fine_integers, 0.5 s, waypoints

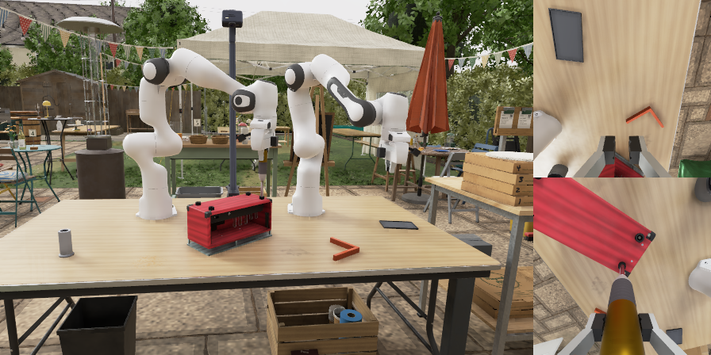R 368 99 1084, -1 -3 -100, -91 40 0, 34. L 452 580 1050, 0 0 -100, 100 -9 0, 14. Camera 1767 -81 1281, -97 14 -19, 13 99 2
36829,9879,108402,17023,-26156,281,3356,45161,58047,104952,23102,21207,-17,1397

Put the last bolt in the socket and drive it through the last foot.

36771,9819,107731,17024,-26173,181,2369,45166,58049,104942,23104,21206,-22,1397
